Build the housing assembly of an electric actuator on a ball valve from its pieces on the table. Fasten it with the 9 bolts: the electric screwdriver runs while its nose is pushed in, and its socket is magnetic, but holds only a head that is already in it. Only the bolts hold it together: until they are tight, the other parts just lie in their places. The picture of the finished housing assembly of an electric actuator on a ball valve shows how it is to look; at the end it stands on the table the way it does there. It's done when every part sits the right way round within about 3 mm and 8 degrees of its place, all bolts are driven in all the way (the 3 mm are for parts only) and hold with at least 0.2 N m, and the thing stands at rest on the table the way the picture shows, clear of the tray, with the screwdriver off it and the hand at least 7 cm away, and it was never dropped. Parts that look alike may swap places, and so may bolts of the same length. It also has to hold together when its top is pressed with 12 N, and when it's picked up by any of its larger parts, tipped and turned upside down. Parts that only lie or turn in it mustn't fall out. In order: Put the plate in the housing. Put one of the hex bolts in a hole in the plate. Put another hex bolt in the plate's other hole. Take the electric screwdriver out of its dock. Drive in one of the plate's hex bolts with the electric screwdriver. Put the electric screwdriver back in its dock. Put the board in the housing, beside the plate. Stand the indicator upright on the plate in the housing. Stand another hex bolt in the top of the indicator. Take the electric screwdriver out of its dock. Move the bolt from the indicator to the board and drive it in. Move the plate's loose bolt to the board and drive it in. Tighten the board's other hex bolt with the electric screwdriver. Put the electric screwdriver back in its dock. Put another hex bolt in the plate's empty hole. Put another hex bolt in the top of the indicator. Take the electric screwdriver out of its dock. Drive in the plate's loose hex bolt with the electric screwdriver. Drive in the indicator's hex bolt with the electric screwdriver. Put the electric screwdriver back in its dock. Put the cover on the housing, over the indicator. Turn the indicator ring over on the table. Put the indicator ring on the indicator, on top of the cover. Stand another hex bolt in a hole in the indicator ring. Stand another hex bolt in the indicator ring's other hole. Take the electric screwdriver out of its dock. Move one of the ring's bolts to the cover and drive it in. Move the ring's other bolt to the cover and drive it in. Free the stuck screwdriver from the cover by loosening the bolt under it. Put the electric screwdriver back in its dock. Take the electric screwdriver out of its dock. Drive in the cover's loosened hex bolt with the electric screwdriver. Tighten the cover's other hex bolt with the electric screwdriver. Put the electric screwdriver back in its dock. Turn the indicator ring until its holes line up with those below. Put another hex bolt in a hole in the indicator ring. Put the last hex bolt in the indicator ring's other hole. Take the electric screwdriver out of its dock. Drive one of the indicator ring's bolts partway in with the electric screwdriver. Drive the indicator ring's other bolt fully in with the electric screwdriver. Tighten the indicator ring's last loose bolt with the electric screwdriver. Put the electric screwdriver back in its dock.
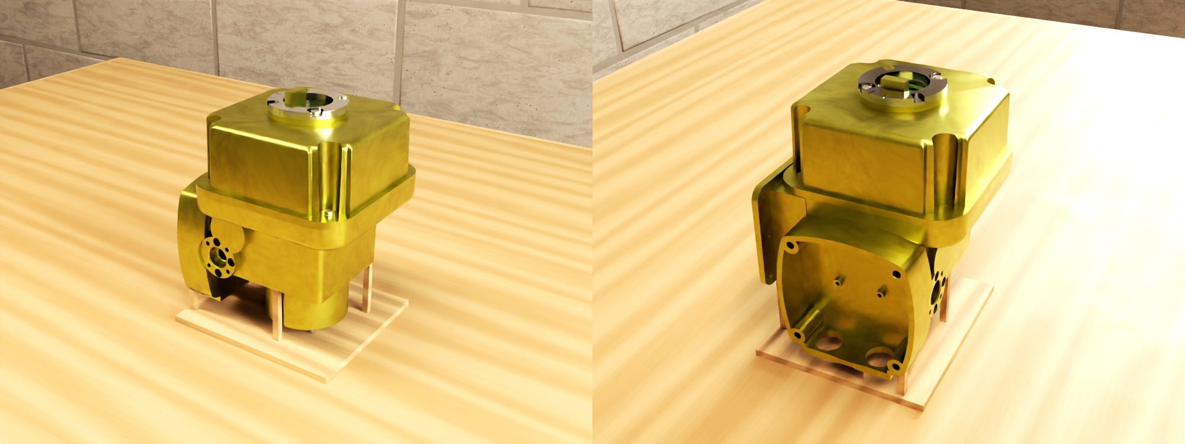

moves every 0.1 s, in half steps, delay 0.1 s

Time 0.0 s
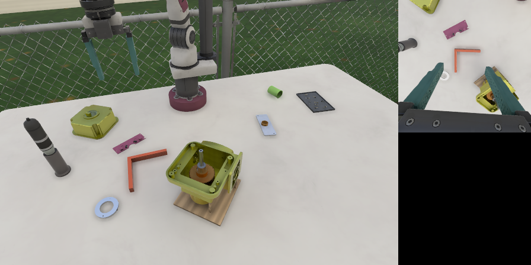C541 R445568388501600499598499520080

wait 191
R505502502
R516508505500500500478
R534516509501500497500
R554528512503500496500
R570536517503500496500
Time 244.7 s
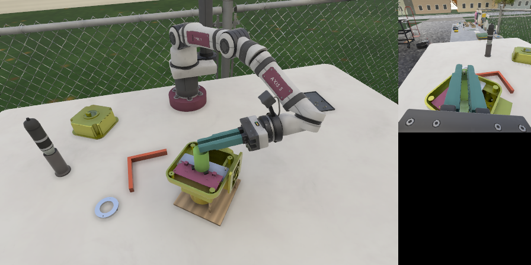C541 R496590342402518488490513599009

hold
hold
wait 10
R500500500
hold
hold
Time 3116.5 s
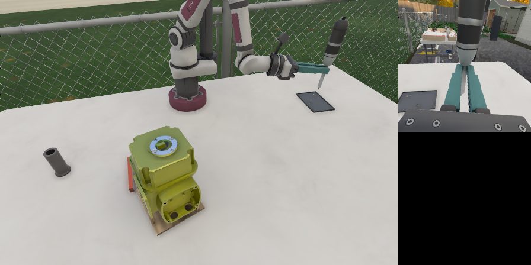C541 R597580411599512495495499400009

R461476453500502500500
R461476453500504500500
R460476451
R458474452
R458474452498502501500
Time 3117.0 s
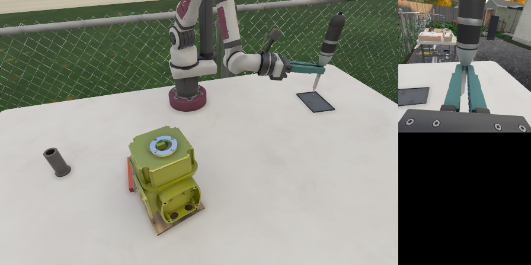C541 R586574399599512494494499400009

R458476452498504501500
R454478457
R450482463
R449486469499502498500
R446490472500504500500
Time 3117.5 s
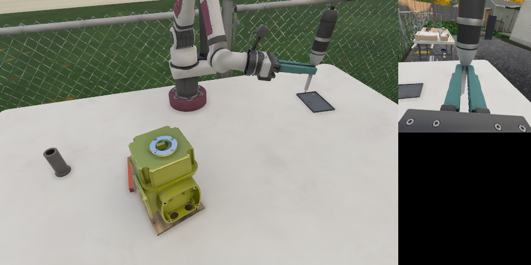C541 R573569389599512492492498400009

R442492477
R439494480500502500500
R439498483500502500500
R436500482500502500500
R434500483500502500500
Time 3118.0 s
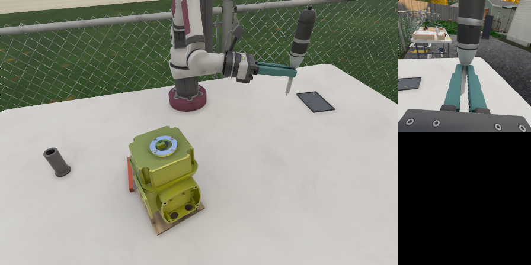C541 R557568384599513490490498401009

R435500485500502500500
R435500485
R438500486500502500500
R438500486
R436500487500502500500
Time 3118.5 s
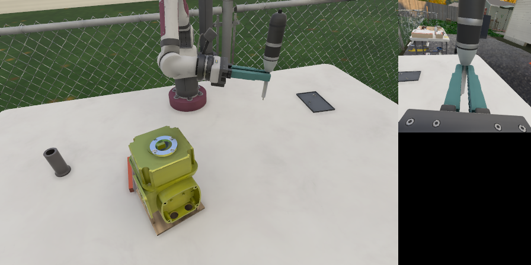C541 R540568380598513488488497401009

R437500484500502500500
R436500482
R434500483500502500500
R434498483
R436498482498502501500
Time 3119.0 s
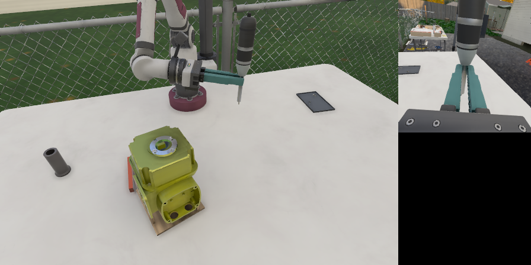C541 R522568376598513487487497401009

R438500481
R437500484500504500500
R437500484
R437500484
R437500484500502500500
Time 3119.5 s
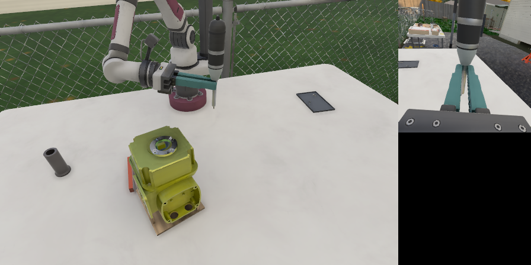C541 R506568372598514485485496401009

R437500484
R441502487500502500500
R446502488
R453502489500502500500
R460504490
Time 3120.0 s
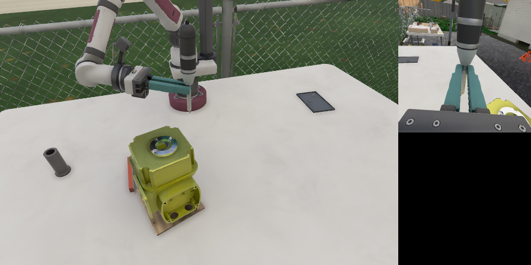C541 R490569369598515484484496401009

R467504490
R474506494
R481506494
R486506496
R489504497
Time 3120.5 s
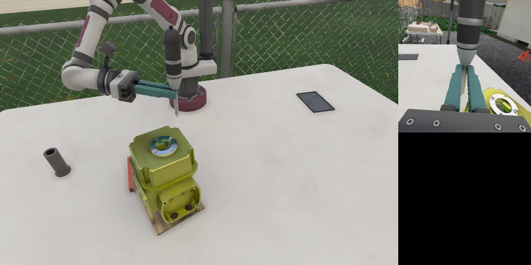C541 R484571367598515483484496401009

R492500498
R495500498
hold
hold
hold
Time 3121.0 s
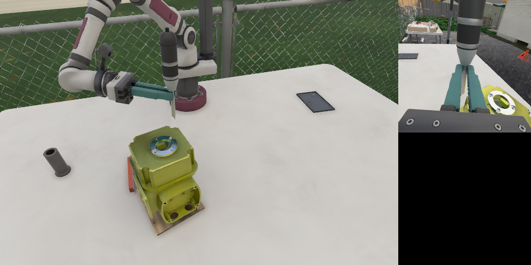C541 R483571367597515483484496401009

hold
hold
hold
hold
hold
hold
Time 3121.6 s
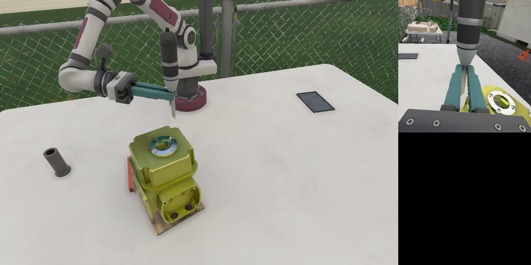C541 R483571367597515483484496401009

hold
hold
hold
hold
hold
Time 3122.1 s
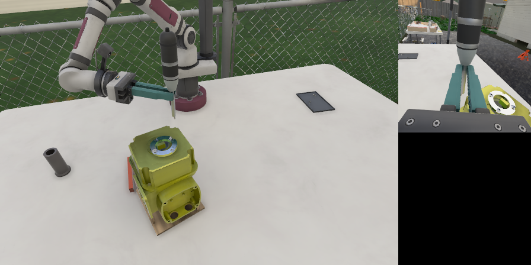C541 R483571367597515483484496401009

hold
hold
hold
hold
hold
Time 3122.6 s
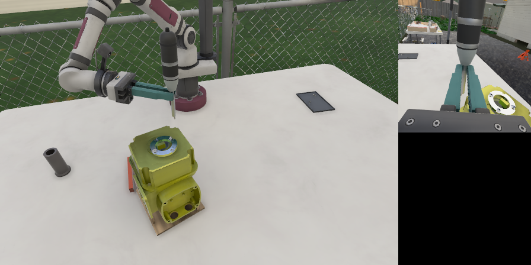C541 R483571367597515483484496401009

hold
hold
hold
hold
hold
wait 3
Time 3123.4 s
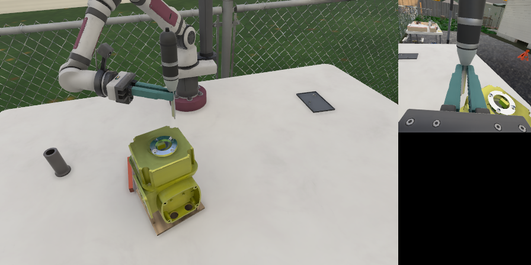C541 R483571367597515483484496401009

hold
hold
hold
hold
hold
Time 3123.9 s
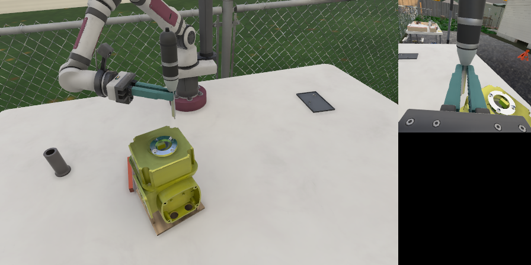C541 R483571367597515483484496401009

hold
hold
hold
hold
hold
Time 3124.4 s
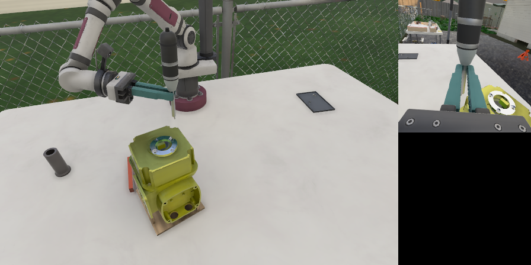C541 R483571367597515483484496401009

hold
hold
hold
hold
hold
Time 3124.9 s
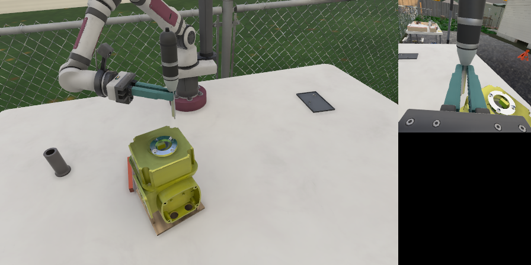C541 R483571367597515483484496401009

hold
hold
hold
hold
hold
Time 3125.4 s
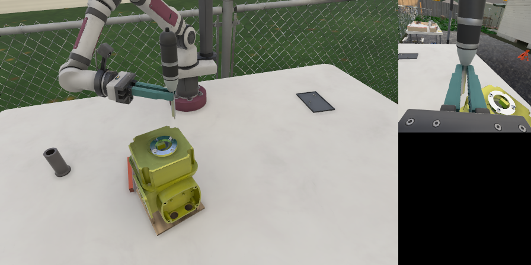C541 R483571367597515483484496401009

hold
hold
hold
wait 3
R498502501
R499508498
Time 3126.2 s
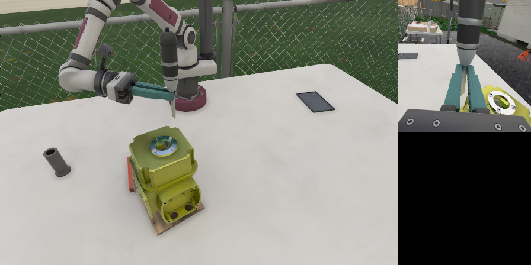C541 R483571367597515483484496401009

R499512498
R498514496
R497516495498502501500
R499516494
R497516495500500500500
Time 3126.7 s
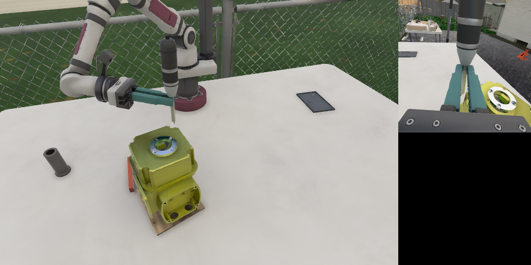C541 R482575366597515482483495402009

R497516495
R497516495
R497516495
R497516495
R497516495
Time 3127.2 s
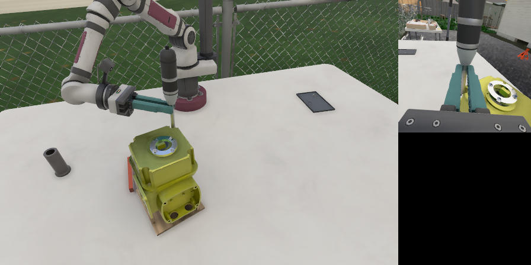C541 R482580365597515483484495401009

R498514496
R498514496
R499512498
R499510498
R500510500
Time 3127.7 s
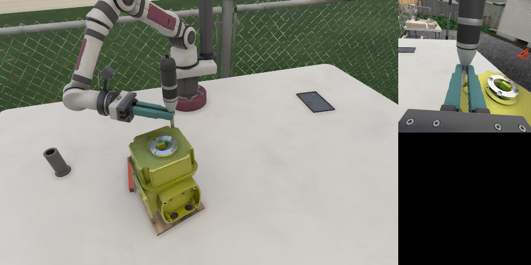C541 R481584364597515483483496401009

R500510500
R500508500
R500506500
hold
hold
